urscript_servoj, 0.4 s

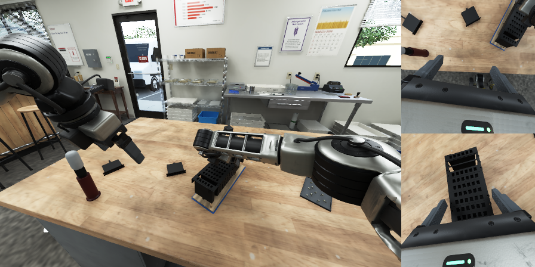R joints 93 -8 -105 61 -124 82 100, 597 35 126, 63 -28 -72, -40 -92 0, 103. L joints 144 78 -110 133 -79 92 46, 349 283 286, 41 -1 -91, -15 -99 -6, 108. Torso joints 333. Base. Camera 129 22 476, 87 22 -45, 24 -97 0
servoj([1.6192, -0.1450, -1.8378, 1.0672, -2.1701, 1.4361, 1.7413]) # right
rq_move(16) # right
servoj([2.5061, 1.3553, -1.9200, 2.3282, -1.3822, 1.6006, 0.7982]) # left
rq_move(5) # left
set_torso([0.333])
set_base([0.000, 0.000, 0.0000])

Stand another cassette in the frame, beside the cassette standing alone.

servoj([1.6816, -0.0653, -1.8009, 1.2218, -2.1363, 1.5027, 1.7686]) # right
rq_move(5) # right
servoj([2.3773, 1.3651, -1.9782, 2.1231, -1.3648, 1.6114, 0.2880]) # left
set_base([0.000, 0.000, -0.0001])
